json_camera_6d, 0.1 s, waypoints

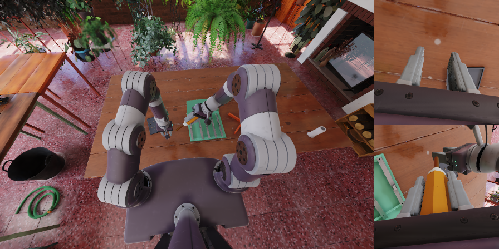R 15 -22 720, -64 45 62, -76 -24 -60, 35. L -138 62 856, 0 50 87, -99 11 -6, 41. Base. Camera 1616, 0 -50 -87
{"right": {"position": [0.015, -0.022, 0.720], "rotation": [0.119, 0.859, -0.498, -0.759, -0.245, -0.603], "gripper": 0.035}, "left": {"position": [-0.138, 0.062, 0.856], "rotation": [0.125, 0.859, -0.497, -0.992, 0.109, -0.062], "gripper": 0.041}, "base": [0.000, 0.000, 0.000]}

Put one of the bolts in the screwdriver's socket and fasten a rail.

{"right": {"position": [0.015, -0.023, 0.719], "rotation": [0.112, 0.858, -0.501, -0.765, -0.247, -0.595], "gripper": 0.025}, "left": {"position": [-0.146, 0.056, 0.857], "rotation": [0.122, 0.860, -0.496, -0.993, 0.106, -0.060], "gripper": 0.081}, "base": [0.000, 0.000, 0.000]}
